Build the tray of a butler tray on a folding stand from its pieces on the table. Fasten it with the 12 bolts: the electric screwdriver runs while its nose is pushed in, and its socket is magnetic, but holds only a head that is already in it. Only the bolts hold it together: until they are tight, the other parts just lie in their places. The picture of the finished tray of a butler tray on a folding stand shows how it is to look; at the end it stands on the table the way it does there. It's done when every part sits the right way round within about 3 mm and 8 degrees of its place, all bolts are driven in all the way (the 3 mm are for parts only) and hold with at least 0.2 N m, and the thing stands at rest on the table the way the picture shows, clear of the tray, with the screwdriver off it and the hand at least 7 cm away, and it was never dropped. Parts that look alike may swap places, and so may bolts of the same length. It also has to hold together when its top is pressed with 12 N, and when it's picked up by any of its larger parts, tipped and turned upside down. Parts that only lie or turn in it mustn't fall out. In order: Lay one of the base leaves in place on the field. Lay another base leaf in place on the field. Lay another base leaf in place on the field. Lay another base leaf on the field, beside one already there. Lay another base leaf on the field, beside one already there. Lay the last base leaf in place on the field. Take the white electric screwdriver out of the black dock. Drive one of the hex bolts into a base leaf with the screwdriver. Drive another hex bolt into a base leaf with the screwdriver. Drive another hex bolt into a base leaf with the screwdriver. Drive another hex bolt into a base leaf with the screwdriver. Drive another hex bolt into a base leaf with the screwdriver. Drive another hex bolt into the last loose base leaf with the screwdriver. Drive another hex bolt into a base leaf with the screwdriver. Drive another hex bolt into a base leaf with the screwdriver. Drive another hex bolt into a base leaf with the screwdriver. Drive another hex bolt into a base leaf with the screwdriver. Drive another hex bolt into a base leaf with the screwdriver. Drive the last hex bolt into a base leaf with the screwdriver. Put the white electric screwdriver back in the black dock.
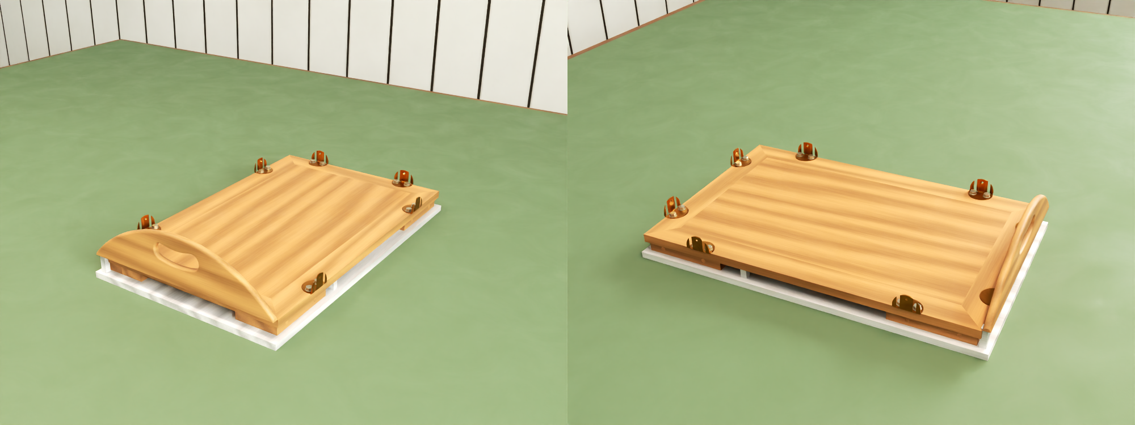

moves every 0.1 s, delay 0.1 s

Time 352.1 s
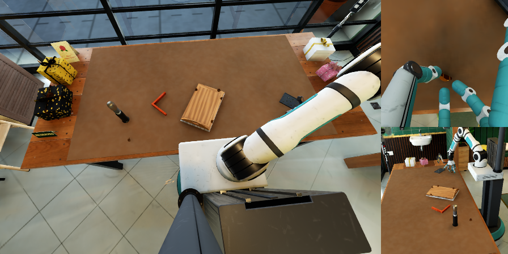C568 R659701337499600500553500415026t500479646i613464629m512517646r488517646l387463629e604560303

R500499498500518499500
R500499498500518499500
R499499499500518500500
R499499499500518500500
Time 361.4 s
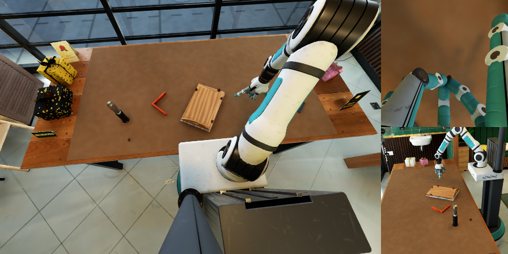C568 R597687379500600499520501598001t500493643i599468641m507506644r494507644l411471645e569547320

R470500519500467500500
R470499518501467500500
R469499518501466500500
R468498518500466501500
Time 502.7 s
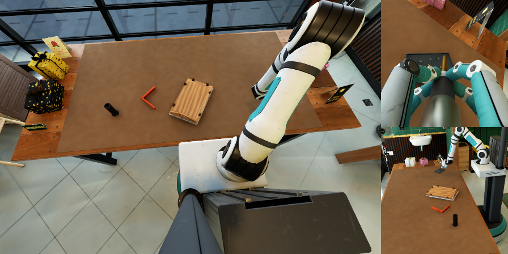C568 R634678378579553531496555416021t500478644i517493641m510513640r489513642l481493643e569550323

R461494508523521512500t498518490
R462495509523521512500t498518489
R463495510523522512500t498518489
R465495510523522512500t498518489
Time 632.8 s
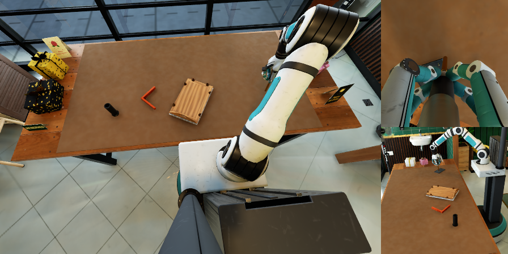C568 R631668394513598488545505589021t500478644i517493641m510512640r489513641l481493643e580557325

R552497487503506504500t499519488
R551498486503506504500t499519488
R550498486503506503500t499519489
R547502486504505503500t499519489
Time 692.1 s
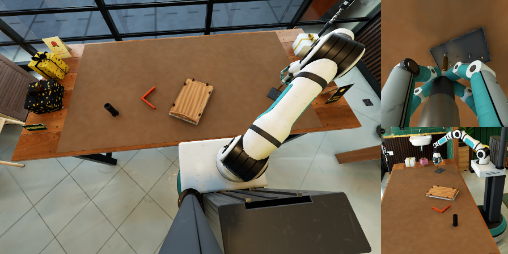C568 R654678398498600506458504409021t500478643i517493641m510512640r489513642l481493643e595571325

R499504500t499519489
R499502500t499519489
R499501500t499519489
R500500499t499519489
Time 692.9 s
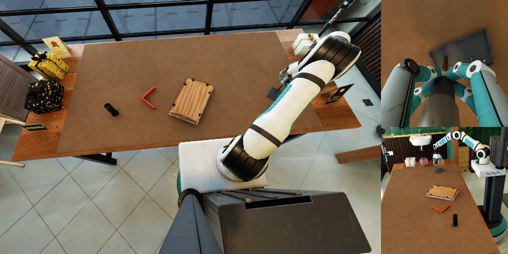C568 R654681398498600505460504408021t500478644i517493641m510512640r489513642l481493643e595572326

R499499501500476500500t499519489
R499499502500472500500t499519489
R499499503500471500500t499519489
R499499503501471500500t499519489
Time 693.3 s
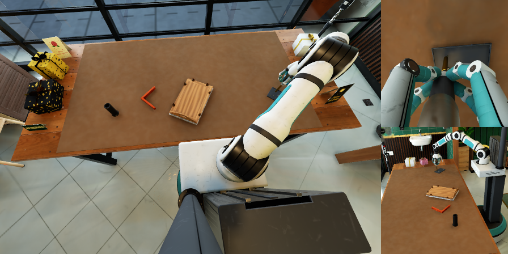C568 R654681400496600504499504400021t500478644i517493641m510512640r489513641l481493643e596575327

R499499502501471500500t499519489
R499499502500471500500t499519489
R499499503500471500500t499519489
R498499503500471500500t499519489
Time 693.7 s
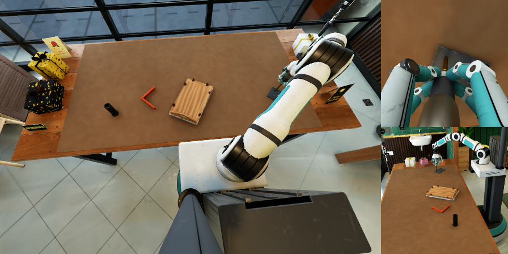C568 R654681401494600503542505409021t500478644i517493641m510512640r489513641l481493643e597578328

R498499503500471500500t499519489
R498499502500471500500t499519489
R499499502500471500500t499519489
R499499503500472500500t499519489l526505482
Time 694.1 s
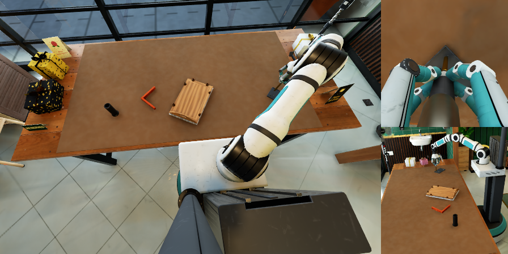C568 R654681402494600500577505436021t500478644i517493641m510512640r489513641l481493643e597580329

R498499503500472500500t499519489
R498499503501471500500t499519489
R498499503501471500500t499519489
R498499503500471500500t499519489
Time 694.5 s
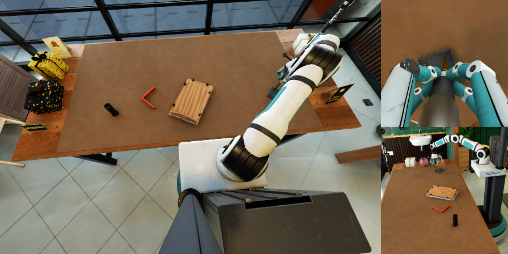C568 R653681404494600497598505480021t500478644i517493641m510512640r489513641l481493643e596583331

R498499503500475500500t499519489
R498499504500486500500t499519489
R498499505t499519489
R498499506t499519489
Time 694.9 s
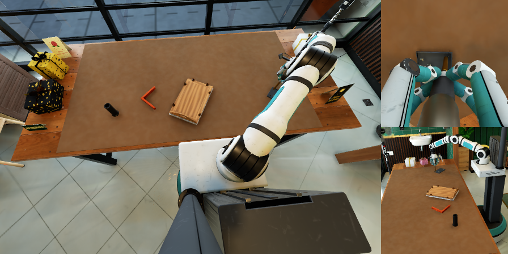C568 R653681406495600496600505498021t500478644i517493641m510512640r489513642l481493643e596586332

R498499504t499519489
Rt499519489
Rt499519489
R499497499t499519489
R499494499t499519489
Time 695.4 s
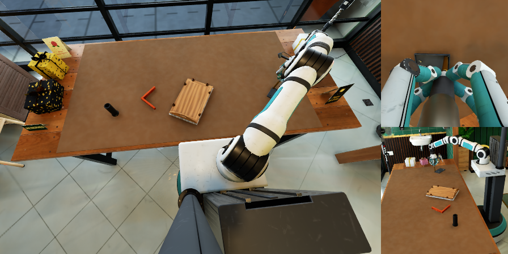C568 R652681407495600496600505498021t500478644i517493641m510512640r489513642l481493643e596587333

R499491498t499519489
R502490496502501502500t499519489
R508494491507503507500t499519489
R513498486511506512500t499519489
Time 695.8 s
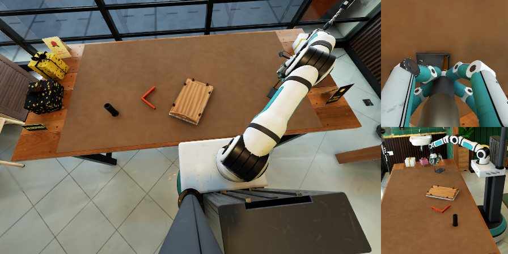C568 R653678406492600498600508497021t500478644i517493641m510512640r489513642l481493643e598585330

R515501482513508514500t499519489
R514503480514509514500t499519489
R512504480515510514500t499519489
R511506479515511514500t499519489
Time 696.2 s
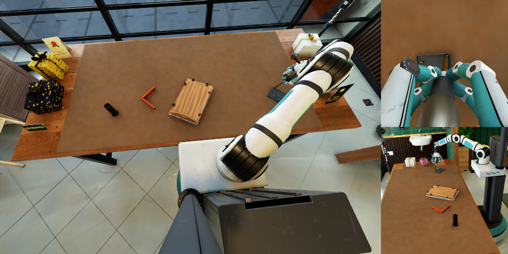C568 R659680400473594520595529489021t500478644i517493641m510512640r489513642l481493643e606583321

R509508478515512514500t499519489
R506509478515513513500t499519489l526506482
R503509479514513512500t499519489
R501508481513514511500t499519489
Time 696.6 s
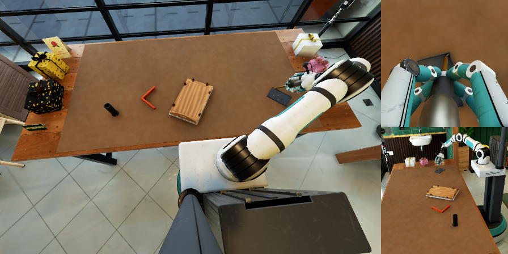C568 R661684392462580546584551481021t500478644i517493641m510512640r489513642l481493643e613583312

R499508482513514511500t499519489
R497508483512515510500t499519489
R495509484510515509500t499519489
R493508485509515508500t499519489
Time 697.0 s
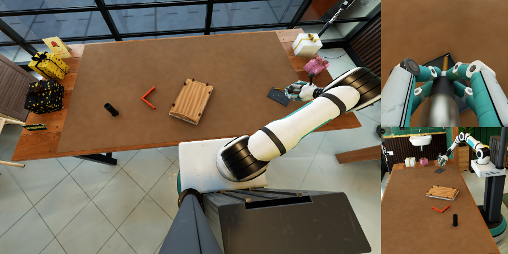C568 R661688386463564568570567475021t500478644i517493641m510512640r489513642l481493643e616581305

R491509486509516507500t499519489l526505482
R489508487508516507500t499519489
R487506490506516506500t499519489
R489504492504514504500t499519489
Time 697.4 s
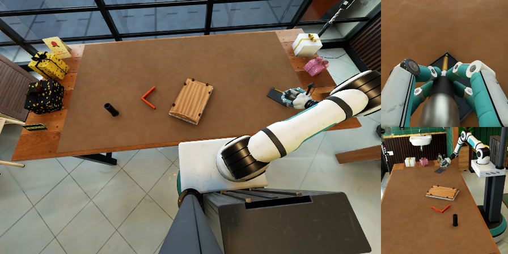C568 R658692381475550583555578469021t500478644i517493641m510512640r489513642l481493643e617578302

R494502495502508502500t499519489
Rt499519489
Rt499519489
Rt499519489
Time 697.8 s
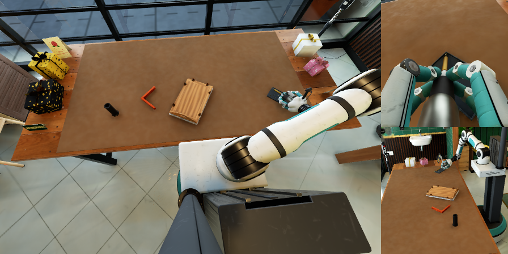C568 R656693380483547586549580466021t500478644i517493641m510512640r489513642l481493643e617577301

Rt499519489
Rt499519489
Rt499519489
Rt499519489
Rt499519489
Rt499519489
Rt499519489
Rt499519489
Rt499519488m489484487
Rt499519488
Rt499519489
Rt499519489
Rt499519489
Rt499519488
Rt499519488
Rt499519488
Rt499519489
Rt499519489
Rt499519489
Rt499519488
Rt499519488
Rt499519488
Rt499519488
Rt499519488
Rt499519489
Rt499519489
Rt499519488
Rt499519488
Rt499519488
Rt499519488
Rt499519488
Rt499519488
Rt499519488
R499499500t499519488
R499501502t499519488
R499503503t499519488
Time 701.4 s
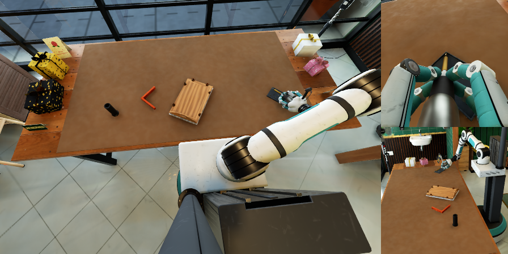C568 R656693380482548586549580466021t500478644i517493641m510512640r489513642l481493643e617578302

R499504501t499519488
R499503499t499519488
R499501499t499519489
Rt499519488i476507483
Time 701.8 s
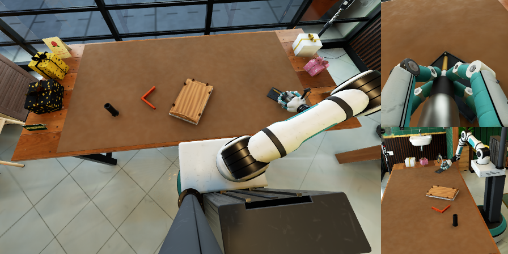C568 R656695381482547586549580466021t500478644i517493641m510512640r489513642l481493643e617580302

Rt499519488
Rt499519488
R499499499t499519488
Rt499519488
Rt499519488
Rt499519488
Rt499519488
Rt499519488
Rt499519488
Rt499519488m488485487
Rt499519488
Rt499519488
Rt499519488
Rt499519488
Rt499519489
Rt499519489
Rt499519488
Rt499519488
Rt499519488
Rt499519488
Rt499519488
Rt499519488
Rt499519488
Rt499519488
Rt499519488
Rt499519488
Rt499519488
Rt499519488
R496498500499503500500t499519488
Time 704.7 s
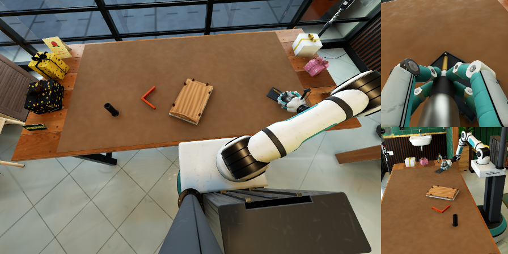C568 R656695381482547587549580467021t500478644i517493641m510512640r489513642l481493643e618580302

R492497500500508499500t499519488
R488496502500510498500t499519488m489484487
R487495503500510499500t499519489r513481484
R490497503499507500500t499519489
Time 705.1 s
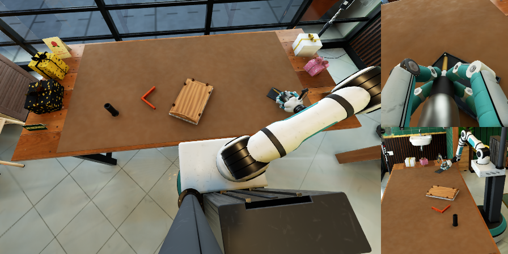C568 R653694382493547588546580461021t500478643i517494641m509512640r489513642l481493643e614574304

R496499502499503500500t499519489
Rt499519489
Rt499519488
R499498499t499519488
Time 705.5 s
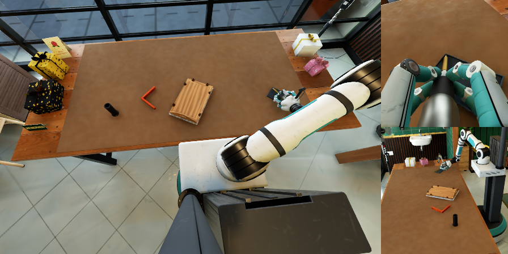C568 R651694382497547588544580459021t500478644i517494641m509512640r489514642l481493643e613574305

Rt499519488
Rt499519489
Rt499519489
Rt499519489
Rt499519488
Rt499519488
Rt499519488
Rt499519489
Rt499519489
Rt499519489
Rt499519488i476506483
Rt499519488
Rt499519488
Rt499519489
Rt499519489
Rt499519488
Rt499519488
R499499500t499519488
R500500501t499519488
R500500502t499519489
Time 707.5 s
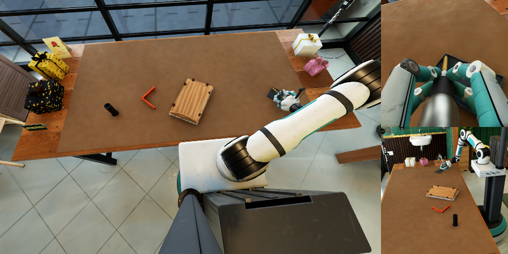C568 R651695383497547588544580459021t500478644i517494641m510512640r489514642l481493643e613574305

R500500502t499519488
R499501502t499519488
R499501501500501500500t499519488
R498501501500505507500t499519488
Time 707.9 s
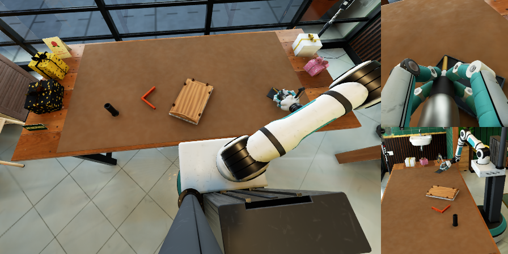C568 R652695384497546589544580459021t500478644i517493641m510512640r489513642l481493643e613575306

R498501501500509516500t499519488
R498501501499512521500t499519488
R499500501499513522500t499519488
R498500501500513522500t499519488
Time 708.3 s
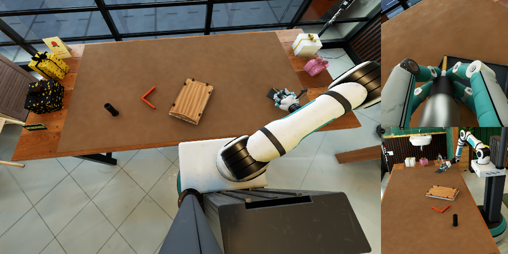C568 R652695384499545589513589455021t500478644i517493641m510512640r489513642l481493643e614575306

R498501500500512521500t499519488
R499500500499509514500t499519488
R499499501499504506500t499519488
Rt499519488
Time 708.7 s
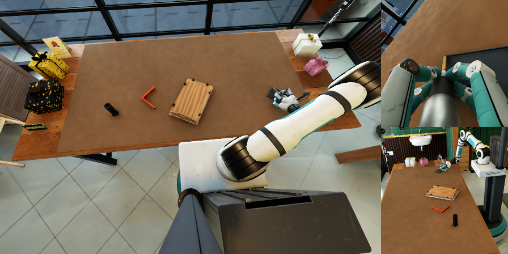C568 R651695384500544590488589456021t500478643i517493641m510512640r489513642l481493643e614576306

R500498501t499519488
R500497501t499519488
R500496501t499519489
R500496498t499519489
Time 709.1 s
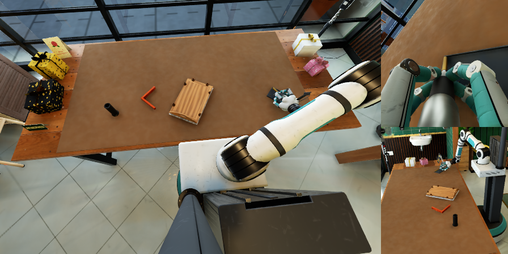C568 R651695384500544590488589456021t500478643i517494641m510512640r489514642l481493643e613575306

R500496496t499519489
R500496493t499519488
R499497490t499519488
R498497490t499519488
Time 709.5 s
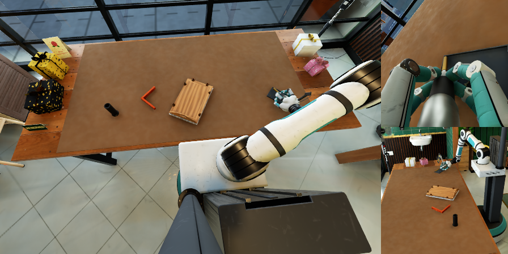C568 R651694381500545589488589456021t500478643i517494641m510512640r489514642l481493643e613574304

R498496492t499519488
Rt499519489
Rt499519489
Rt499519489
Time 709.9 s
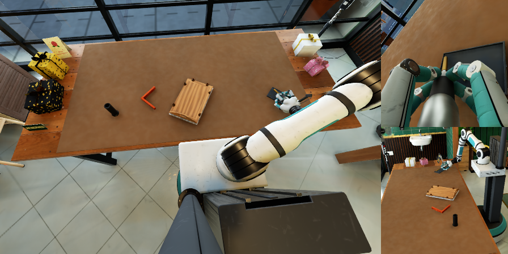C568 R651693380500545589488589456021t500478644i517494641m510512640r489514642l481493643e613573303

Rt499519488
Rt499519488
Rt499519488
Rt499519489i477507483
Rt499519489
Rt499519489
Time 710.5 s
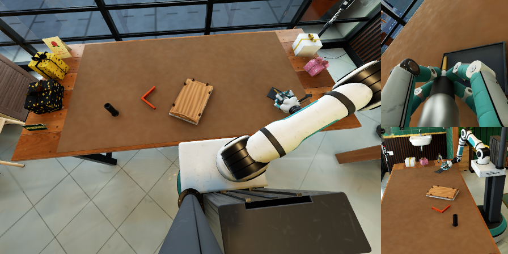C568 R651694380500545589488589456021t500478643i517494641m510512640r489514642l481493643e613573303

Rt499519488
Rt499519488
Rt499519488
Rt499519489
Rt499519489
Rt499519489
Rt499519489
Rt499519488
Rt499519488
Rt499519488
Rt499519489
Rt499519489
Rt499519489
Rt499519488
Rt499519488
Rt499519488
Rt499519489
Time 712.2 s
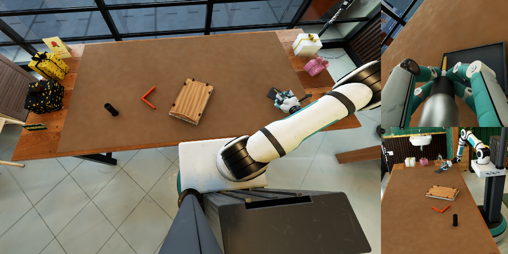C568 R651694380500545589488589456021t500478644i517494641m510512640r489514642l481493643e613573303

Rt499519489
Rt499519489
Rt499519488
Rt499519488
Rt499519488
Rt499519489
Rt499519489
Rt499519489
Rt499519488i477506483
Rt499519488
Rt499519488
Rt499519489
Rt499519489
Rt499519489
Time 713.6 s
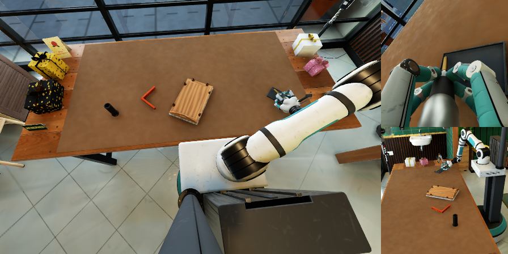C568 R651694380500545589488589456021t500478644i517494641m510512640r489514642l481493643e613573303

Rt499519489
Rt499519489r513480484
Rt499519489
Rt499519489
Rt499519489
Rt499519489
Rt499519488
R499489499500500499500t499519488
R497478500500499498500t499519488
R487470498499494493500t499519489
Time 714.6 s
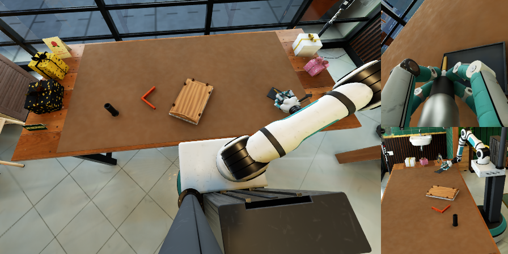C568 R651691380500545590489589456021t500478644i517494641m510512640r489514642l481493643e611569303

R475467494498487488500t499519489
R466472493497481485500t499519489
R461480493496477483500t499519488
R459486495495474483500t499519488
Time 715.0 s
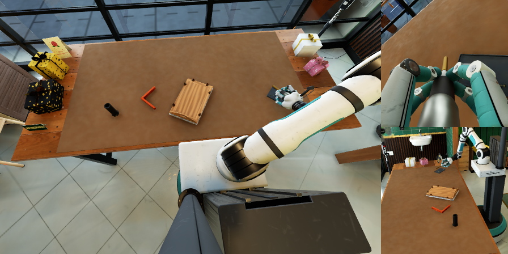C568 R639679378490549587516587453021t500478644i517494641m510512640r489514642l481493643e603557300

R459489496496473483500t499519488
R459491497497472483500t499519489
R457493497498471482500t499519489
R457494498499470482500t499519489
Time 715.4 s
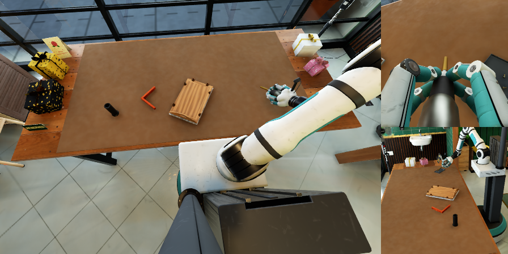C568 R619675376469560574560573466021t500478644i517494641m510512640r489514642l481493643e595550301

R457494498500470483500t499519489
R459493500500470484500t499519489
R461493502501469484500t499519489i477506484
R461493502502469485500t499519489
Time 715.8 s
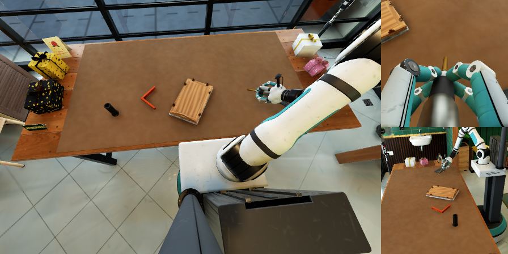C568 R602673376457568559582557495021t500478644i517494641m510512640r489514642l481493643e586545303

R460492502503469485500t499519488
R460492502503469486500t499519488
R461493501503469487500t499519489
R461494501504469487500t499519489
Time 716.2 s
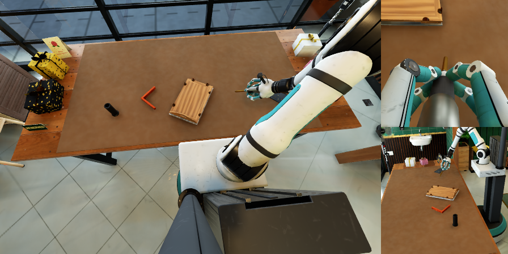C568 R585671376450577540585537537021t500478644i517494641m510512640r489514642l481493643e576541305

R460494502505468488500t499519489
R460494503505468488500t499519488
R461494504505468489500t499519488
R460494503505468490500t499519488
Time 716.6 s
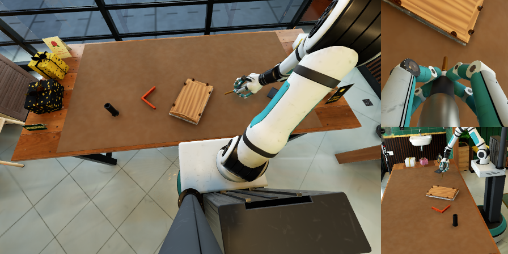C568 R568670377451584521562518576020t500478644i517494641m510512640r489513642l481493643e566538307

R459493501506468490500t499519488
R459494500506468490500t499519489
R458496501506469491500t499519489
R458496502506468492500t499519488
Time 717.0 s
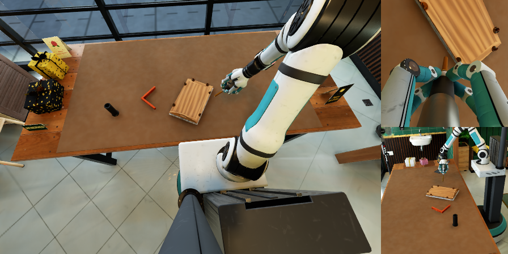C568 R550668378458591506520503598020t500478644i517494641m510512640r489513642l481493643e556536308

R458496502506468492500t499519488
R458496500506468493500t499519488
R457496497507468493500t499519488
R457495497507467493500t499519488
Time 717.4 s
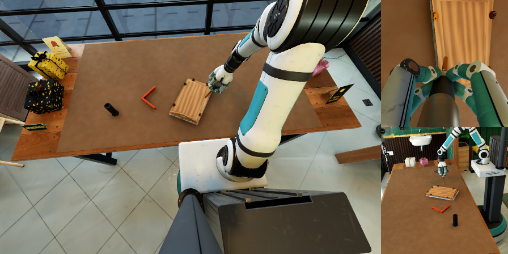C568 R532667378469595496472495596020t500478644i517494641m510512640r489513642l481493643e546536308

R456495497507467493500t499519488
R455494496506468494500t499519488
R455494493506468494500t499519488r513480483
R455494491507467494500t499519488
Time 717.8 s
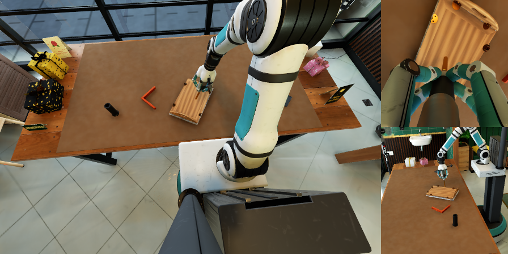C568 R512666377482598493428492569020t500478644i517494641m510512640r489513642l481493643e536535307

R454495489507467495500t499519488
R455497489506468495500t499519488
R457499489506468494500t499519488
R458501490506468494500t499519488
